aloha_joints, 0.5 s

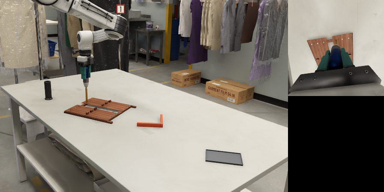R joints 9 67 -103 86 -113 77 -32, 676 304 175, 0 0 -100, 90 43 0, 34. Torso joints 604. Base. Camera -189 -1248 644, 61 72 -32, 77 -64 3
[0.149, 1.162, -1.797, 1.506, -1.979, 1.335, -0.560, 0.36, 0.604, 0.000, 0.000, 0.000]

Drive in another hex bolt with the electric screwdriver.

[0.147, 1.153, -1.803, 1.493, -1.983, 1.328, -0.565, 0.00, 0.604, 0.000, 0.000, 0.000]
